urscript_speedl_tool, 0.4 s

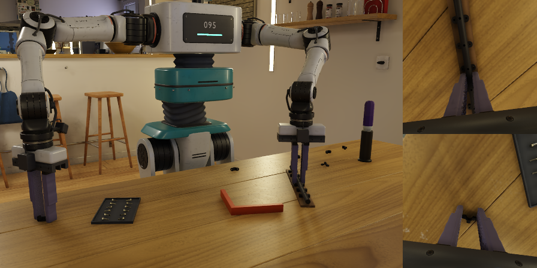R -370 366 826, 0 100 0, 89 0 -45, 29. L 287 358 1057, 0 100 0, 99 0 -10, 12. Base. Camera 379, 0 20 98, 100 0 0

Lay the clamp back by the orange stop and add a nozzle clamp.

speedl(in_tool([0.000, 0.000, 0.000, 0.00, 0.00, 0.00]), a=5) # right
rq_move(254) # right
speedl(in_tool([0.001, -0.017, -0.070, 0.00, 0.00, -0.06]), a=5) # left
rq_move(255) # left
set_base([0.000, 0.000, 0.000])
